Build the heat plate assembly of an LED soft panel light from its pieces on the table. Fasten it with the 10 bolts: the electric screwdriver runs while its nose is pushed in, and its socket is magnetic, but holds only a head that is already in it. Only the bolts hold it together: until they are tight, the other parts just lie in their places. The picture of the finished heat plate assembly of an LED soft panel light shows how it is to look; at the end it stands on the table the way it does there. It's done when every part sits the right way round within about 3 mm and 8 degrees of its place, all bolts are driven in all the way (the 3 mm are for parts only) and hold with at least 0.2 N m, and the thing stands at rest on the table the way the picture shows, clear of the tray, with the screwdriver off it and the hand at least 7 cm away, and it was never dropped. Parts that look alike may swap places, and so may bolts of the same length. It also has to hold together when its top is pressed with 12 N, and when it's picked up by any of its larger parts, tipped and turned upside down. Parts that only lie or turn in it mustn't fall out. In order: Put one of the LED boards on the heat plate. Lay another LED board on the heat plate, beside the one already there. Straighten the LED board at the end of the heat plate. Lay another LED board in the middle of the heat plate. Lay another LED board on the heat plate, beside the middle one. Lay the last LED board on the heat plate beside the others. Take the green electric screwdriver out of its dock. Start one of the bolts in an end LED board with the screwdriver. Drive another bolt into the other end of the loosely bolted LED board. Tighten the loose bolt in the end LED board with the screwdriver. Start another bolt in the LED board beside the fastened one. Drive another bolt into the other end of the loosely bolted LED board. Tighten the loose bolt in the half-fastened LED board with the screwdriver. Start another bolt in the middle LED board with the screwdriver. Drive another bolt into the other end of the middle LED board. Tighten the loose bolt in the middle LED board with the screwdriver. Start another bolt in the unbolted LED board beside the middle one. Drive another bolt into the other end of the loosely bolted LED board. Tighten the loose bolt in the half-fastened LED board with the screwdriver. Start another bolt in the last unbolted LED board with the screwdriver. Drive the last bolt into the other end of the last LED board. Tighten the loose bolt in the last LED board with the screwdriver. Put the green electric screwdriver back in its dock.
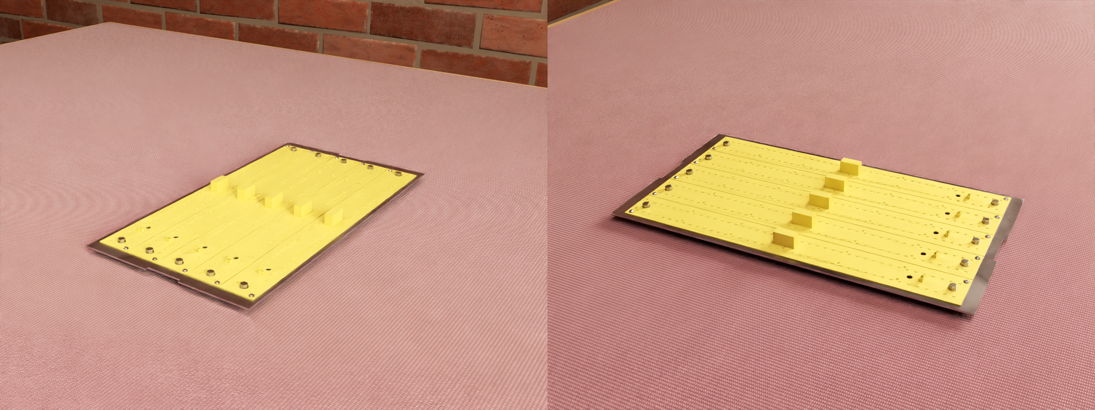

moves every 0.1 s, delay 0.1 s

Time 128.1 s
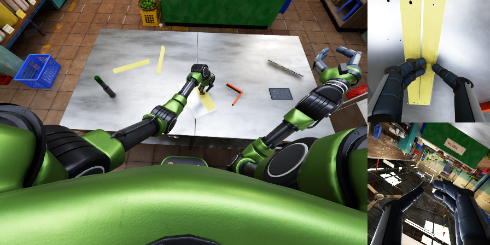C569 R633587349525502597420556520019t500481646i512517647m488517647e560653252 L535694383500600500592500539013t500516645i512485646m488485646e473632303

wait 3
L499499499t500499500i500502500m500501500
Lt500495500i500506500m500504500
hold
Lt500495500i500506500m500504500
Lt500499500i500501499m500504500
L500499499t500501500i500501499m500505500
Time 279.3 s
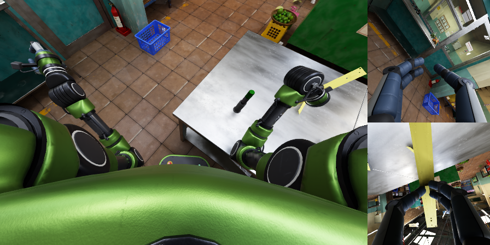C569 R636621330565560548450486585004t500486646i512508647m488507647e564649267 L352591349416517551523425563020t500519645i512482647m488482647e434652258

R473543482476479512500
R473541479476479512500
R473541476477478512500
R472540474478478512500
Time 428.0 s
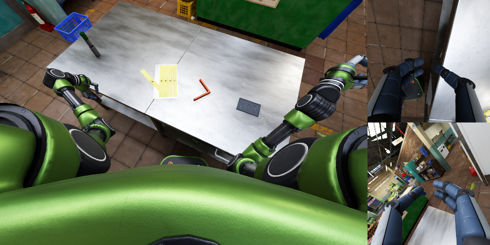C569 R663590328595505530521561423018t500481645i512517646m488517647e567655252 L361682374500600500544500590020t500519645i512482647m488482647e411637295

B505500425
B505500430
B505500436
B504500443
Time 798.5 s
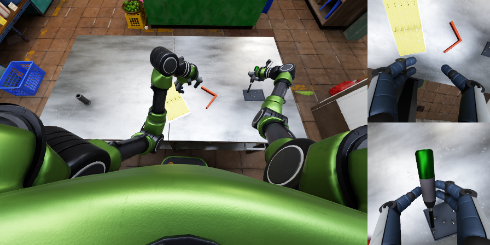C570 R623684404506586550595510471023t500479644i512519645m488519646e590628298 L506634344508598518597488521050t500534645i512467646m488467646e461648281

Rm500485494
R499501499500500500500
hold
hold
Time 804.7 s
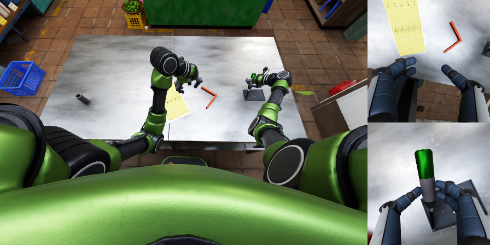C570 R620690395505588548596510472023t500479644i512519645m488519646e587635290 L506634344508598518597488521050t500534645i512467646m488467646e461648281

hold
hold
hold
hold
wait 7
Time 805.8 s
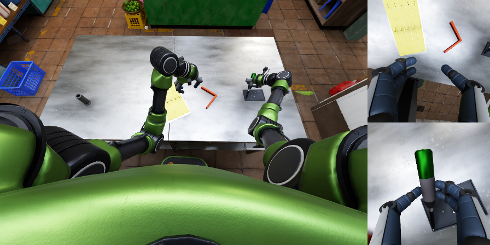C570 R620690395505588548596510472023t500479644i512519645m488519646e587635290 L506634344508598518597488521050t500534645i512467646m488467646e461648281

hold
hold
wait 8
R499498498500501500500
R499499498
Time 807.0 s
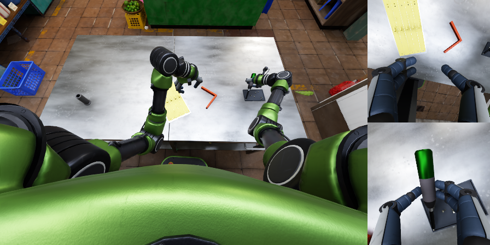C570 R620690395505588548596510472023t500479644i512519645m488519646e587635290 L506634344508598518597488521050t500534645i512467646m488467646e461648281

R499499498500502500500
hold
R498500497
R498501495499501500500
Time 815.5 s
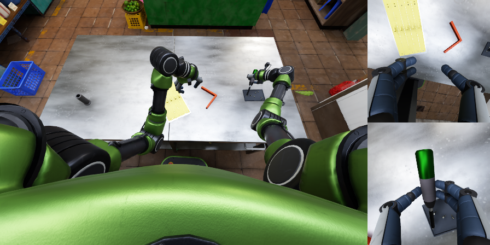C570 R622687400506588548595510471023t500479644i512519645m488520646e589631295 L506634344508598518597488521050t500534645i512467646m488467646e461648281

hold
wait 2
R496491498501499500500
R492482497
R478479493505496501500
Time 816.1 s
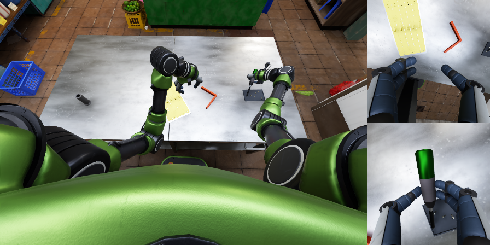C570 R621686400505587548595510472023t500479644i512519645m488520646e589631295 L506634344508598518597488521050t500534645i512467646m488467646e461648281

R463482487509492503500
R450486482512488504500
R444487479514487504500
R441486477515486504500
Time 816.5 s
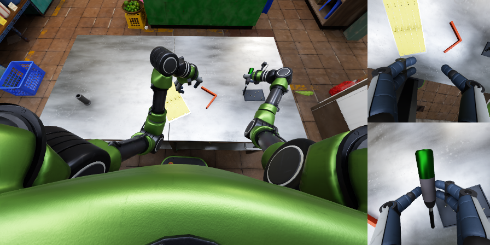C570 R609680396498582557597515482023t500479644i512519645m488520646e584638288 L506634344508598518597488521050t500534645i512467646m488467646e461648281

R441487475515486505500
R440488475515485505500
R441490475515485505500
R441490475515485505500
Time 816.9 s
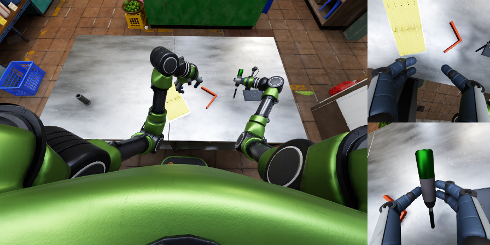C570 R589676388484571569598521501023t500479644i512519645m488520646e575647276 L506634344508598518597488521050t500534645i512467646m488467646e461648281

R441490475516485505500
R442489474516485505500
R443490473516485505500
R443491471516485505500
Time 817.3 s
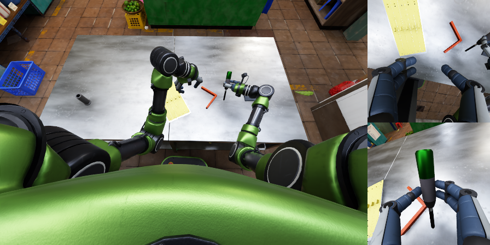C570 R569672380468556576594524522023t500479644i512519645m488520646e567652265 L506634345508598518597488521050t500534645i512467646m488467646e461648281

R442492471516485505500
R441492469516485505500
R440491467516485505500
R441491465516485505500
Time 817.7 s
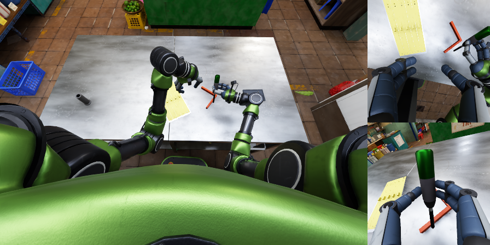C569 R549670370452539578587523543023t500479644i512519645m488520646e561654255 L506634345508598518597488521050t500534645i512467646m488467646e461648281

R443493465516484505500
R445494467516484505500
R447495469516484505500
R447495470516484505500
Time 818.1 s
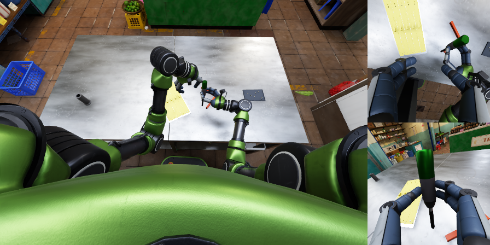C569 R529667359436521574577518561023t500479644i512519645m488520646e557655246 L506634345508598518597488521050t500534645i512467646m488467646e461648281

R447497469516484505500
R450499469516485505500
R454501470515486505500
R462504474513488504500
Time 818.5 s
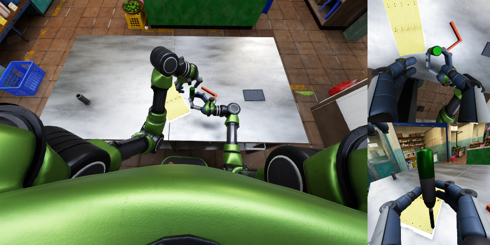C569 R513666350424506565565510575023t500479644i512519645m488520646e556655242 L506634345508598518597488521050t500534645i512467646m488467646e461648281

R470506479510490503500
R481510486507493502500
R490512492
R496511496
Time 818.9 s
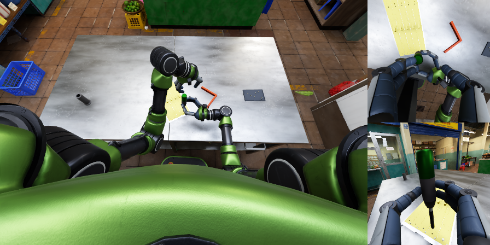C569 R501668342417494555555502584023t500479644i512519645m488520646e556655241 L506634345508598518597488521050t500534645i512467646m488467646e461648281

R498506498
hold
hold
hold
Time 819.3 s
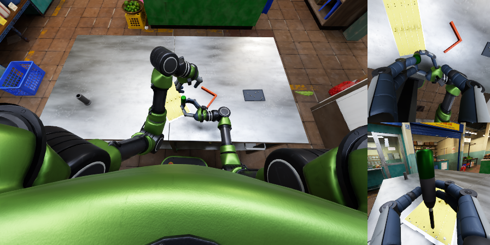C569 R501671341416494554554501584023t500479644i512519645m488520646e556655242 L506634345508598518597488521050t500534645i512467646m488467646e461648281

hold
hold
hold
hold
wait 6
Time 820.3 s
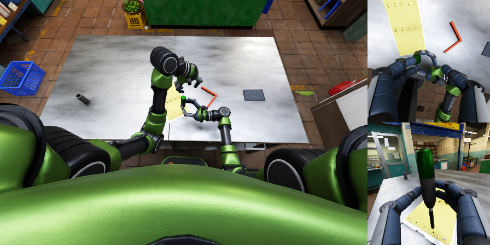C569 R501671341416494554554501584023t500479644i512519645m488520646e556655242 L506634345508598518597488521050t500534645i512467646m488467646e461648281

hold
hold
hold
hold
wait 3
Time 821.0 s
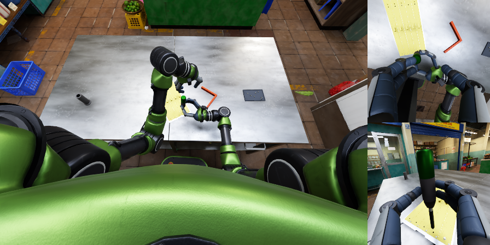C569 R501671341416494554554501584023t500479644i512519645m488520646e556655242 L506634345508598518597488521050t500534645i512467646m488467646e461648281

Ri500485494
hold
hold
hold
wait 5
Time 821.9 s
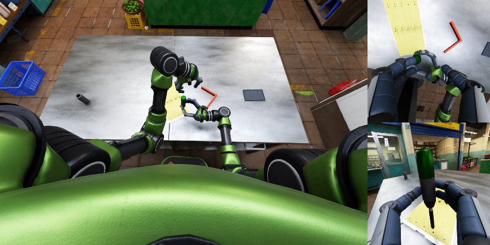C569 R501671341416494554554501584023t500479644i512519645m488519645e556655242 L506634345508598518597488521050t500534645i512467646m488467646e461648281

hold
hold
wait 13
R501500499
R502500498
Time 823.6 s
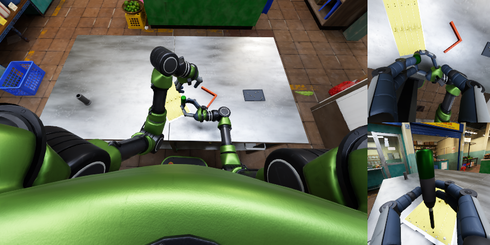C569 R501671341416494554554501584023t500479644i512519645m488519645e556655242 L506634345508598518597488521050t500534645i512467646m488467646e461648281

R502501498
R500502498
R500504498
R499504498
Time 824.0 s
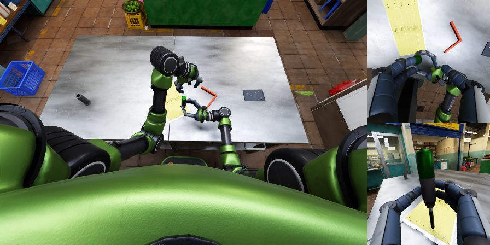C569 R501671341416494554554501584023t500479644i512519645m488519645e556655242 L506634345508598518597488521050t500534645i512467646m488467646e461648281

R500503498i500486495
R499502498
hold
R499501499
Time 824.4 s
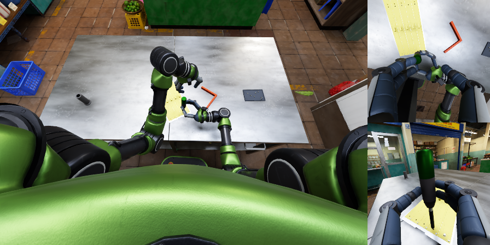C569 R501673341416494554554502584023t500479644i512519645m488519645e556655242 L506634345508598518597488521050t500534645i512467646m488467646e461648281

hold
R500500499
R500500499
hold
R500501499
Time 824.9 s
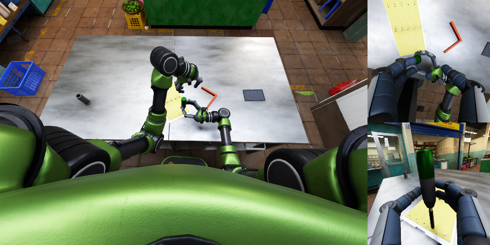C569 R501673341416494554554501584023t500479644i512519645m488519645e556655242 L506634345508598518597488521050t500534645i512467646m488467646e461648281

R500499499
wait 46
R500498499
hold
R500497500
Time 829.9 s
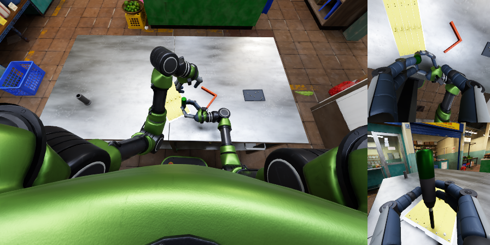C569 R501673341416494554554502584023t500479644i512519645m488519645e556655242 L506634345508598518597488521050t500534645i512467646m488467646e461648281

hold
R500498500
R500499500
R500500500
hold
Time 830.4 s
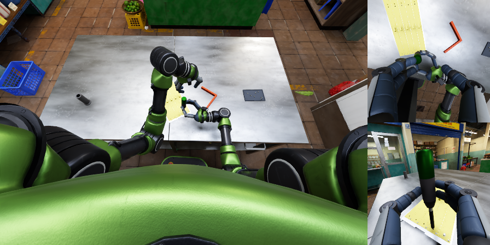C569 R501673341416494554554502584023t500479644i512519645m488519645e556655242 L506634345508598518597488521050t500534645i512467646m488467646e461648281

R499500499
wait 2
R500500499
hold
R500501499
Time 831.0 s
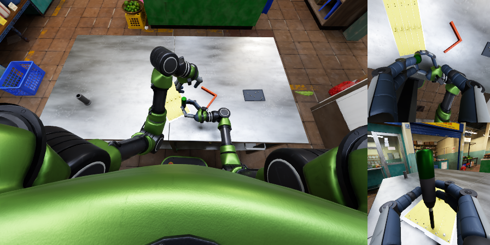C569 R501673341416494554554501584023t500479644i512519645m488519645e556655242 L506634345508598518597488521050t500534645i512467646m488467646e461648281

R499501499
R499502499
R499502499
R500502499
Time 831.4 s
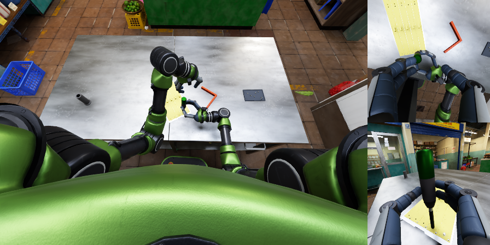C569 R501674341416494554554501584023t500479644i512519645m488519645e556655242 L506634345508598518597488521050t500534645i512467646m488467646e461648281

R500502499
hold
R500499499
hold
hold
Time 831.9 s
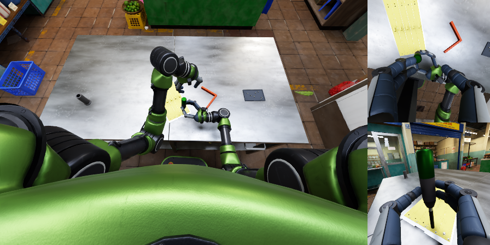C569 R501674341416494554554501584023t500479644i512519645m488519645e556656243 L506634345508598518597488521050t500534645i512467646m488467646e461648282

hold
hold
hold
hold
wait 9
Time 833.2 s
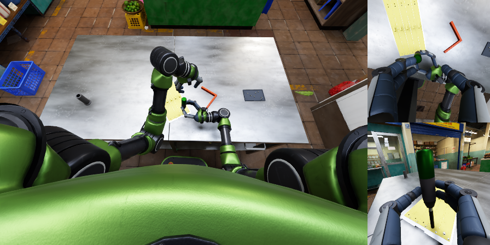C569 R501674341416494554554501584023t500479644i512519645m488519645e556655242 L506634345508598518597488521050t500534645i512467646m488467646e461648281

hold
hold
hold
hold
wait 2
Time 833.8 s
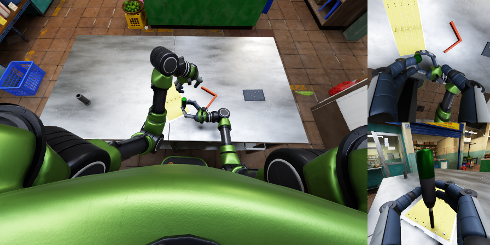C569 R501674341416494554554501584023t500479644i512519645m488519645e556655242 L506634345508598518597488521050t500534645i512467646m488467646e461648281

hold
hold
hold
hold
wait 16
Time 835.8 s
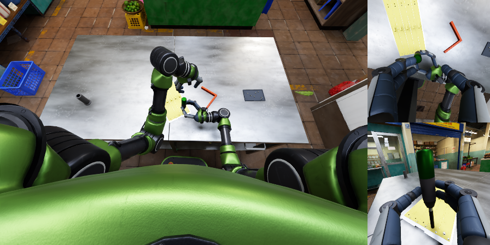C569 R501674341416494554554501584023t500479644i512519645m488519645e556655242 L506634345508598518597488521050t500534645i512467646m488467646e461648281

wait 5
R499501499
R499502499
R499504499
R500506498
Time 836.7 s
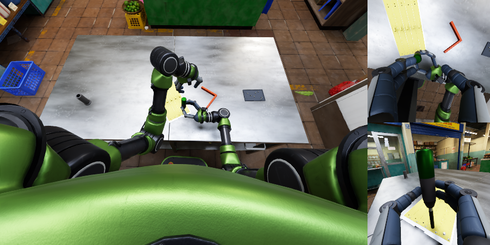C569 R501675341416494554554501584023t500479644i512519645m488519645e556655243 L506634345508598518597488521050t500534645i512467646m488467646e461648282

hold
R500505499
hold
hold
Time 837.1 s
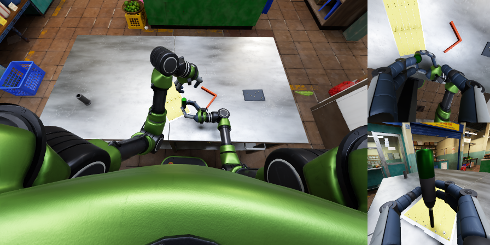C569 R501675341416493554554501584023t500479644i512519645m488519645e556656243 L506634345508598518597488521050t500534645i512467646m488467646e461648282

hold
hold
hold
hold
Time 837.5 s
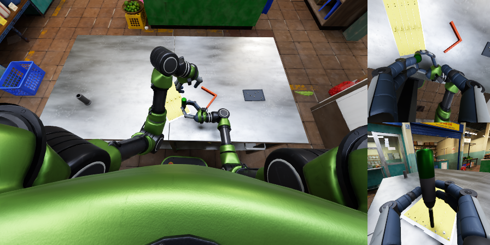C569 R501675341416493554554501584023t500479644i512519645m488519645e556656243 L506634345508598518597488521050t500534645i512467646m488467646e461648282

hold
R500504499
hold
hold
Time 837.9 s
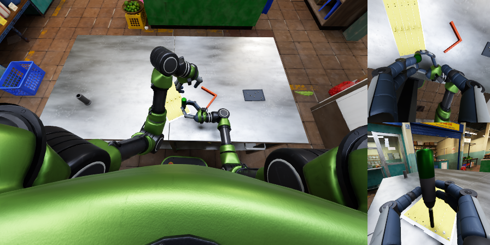C569 R501676341416493554554501584023t500479644i512519645m488519645e556656243 L506634345508598518597488521050t500534645i512467646m488467646e461648282

hold
hold
R499501499
R500500499
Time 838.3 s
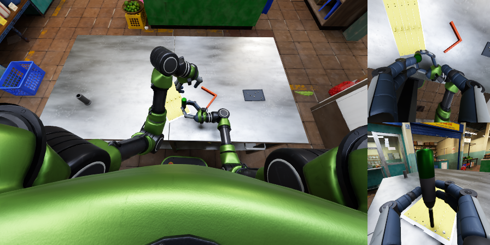C569 R501676342416493554554501584023t500479644i512519645m488519645e556656243 L506634345508598518597488521050t500534645i512467646m488467646e461648282

R500499499
R500499499
hold
hold
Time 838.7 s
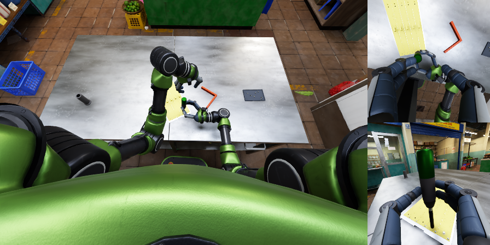C569 R501675341416494554554501584023t500479644i512519645m488519645e556656243 L506634345508598518597488521050t500534645i512467646m488467646e461648282

hold
hold
hold
hold
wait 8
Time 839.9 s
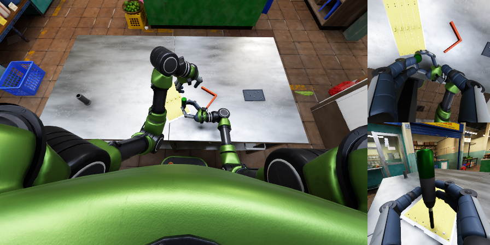C569 R501675341416494554554501584023t500479644i512519645m488519645e556656243 L506634345508598518597488521050t500534645i512467646m488467646e461648282

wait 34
R502501503495500502500
R506501510489500507500
R510502515483500510500
R511503518481500512500
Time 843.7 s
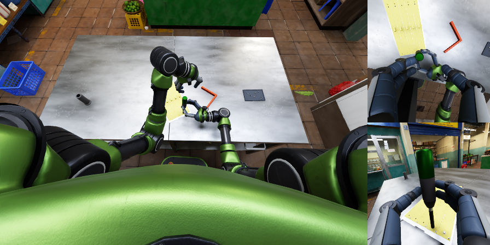C569 R502675343416494554554507584023t500479644i512519645m488519645e556655244 L506634345508598518597488521050t500534645i512467646m488467646e461648282

R512504518480500513500
R513505518480500513500
R511504515485500510500
R507501510
